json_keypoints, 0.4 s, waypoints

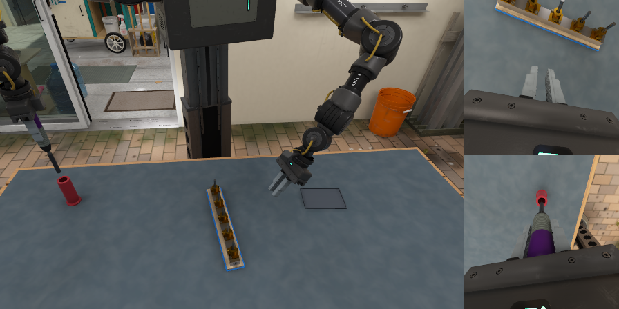R 179 -592 296, 0 0 -100, -100 2 0, 31. L 480 37 115, 0 -57 -82, -100 0 0, 15. Camera 1005 -327 777, -71 29 -64, 37 93 1
{"right": {"points": [179.0, -592.2, 415.5, 204.5, -592.8, 295.5, 153.1, -591.5, 295.5]}, "left": {"points": [480.1, 105.8, 214.0, 462.0, 37.3, 115.6, 497.2, 37.3, 115.4]}}

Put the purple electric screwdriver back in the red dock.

{"right": {"points": [179.1, -592.4, 386.0, 189.1, -592.6, 266.0, 168.7, -592.2, 266.0]}, "left": {"points": [479.9, 106.3, 213.9, 461.9, 37.7, 115.5, 497.2, 37.7, 115.4]}}
